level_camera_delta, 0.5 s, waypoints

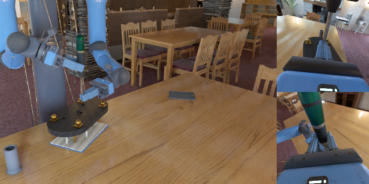R -207 276 904, 90 40 17, 18 1 -98, 29. L -202 405 911, -63 15 -76, -77 -1 63, 2. Base. Camera 573, 1 38 92, 100 -3 0

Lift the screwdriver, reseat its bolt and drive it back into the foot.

R499500499499500501471 L501499501500500500498 B500500500
